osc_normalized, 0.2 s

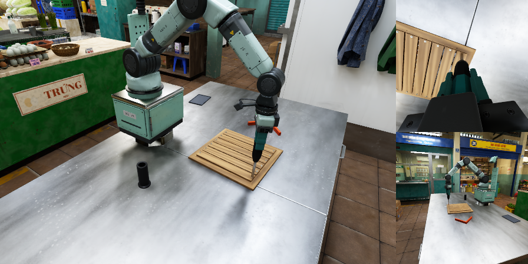R 536 -36 185, 0 0 -100, 44 -90 0, 32. Camera 711 -725 649, -45 72 -53, 84 54 2

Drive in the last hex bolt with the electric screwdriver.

[-0.001, 0.000, -0.004, 0.000, 0.000, 0.000, 0.53]
